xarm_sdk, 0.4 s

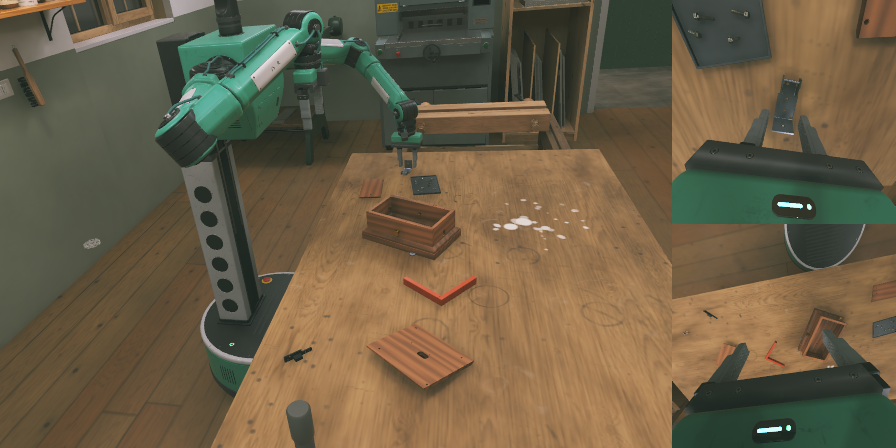R 389 -366 432, 0 0 -100, 0 100 0, 110. L 548 302 26, 0 1 -100, -99 17 0, 44. Base. Camera 733 -1562 801, -23 85 -48, 97 20 -10
right.set_servo_cartesian([388.5, -366.5, 432.0, 179.9, -0.2, -179.9])
right.set_gripper_position(850)
left.set_servo_cartesian([548.4, 301.6, 26.3, 180.0, 0.4, -99.6])
left.set_gripper_position(340)
base.move(0.0, 0.0, 0.0)

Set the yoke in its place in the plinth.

right.set_servo_cartesian([388.5, -366.6, 432.0, 179.9, -0.1, -179.9])
left.set_servo_cartesian([548.3, 302.0, 27.7, 179.9, 0.4, -99.6])
left.set_gripper_position(0)
